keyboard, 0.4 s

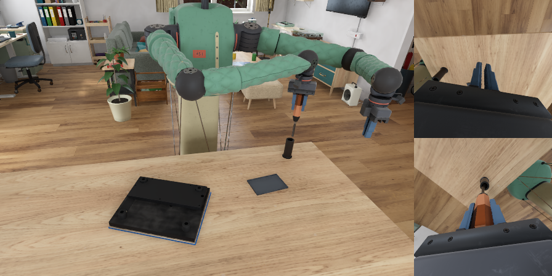R 415 490 1099, 1 100 -1, -93 1 36, 31. L 613 495 875, 0 100 0, -7 0 -100, 8. Base. Camera 758, 1 51 86, 100 -1 0

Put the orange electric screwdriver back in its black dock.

R> d1 x31 L> d1 f1
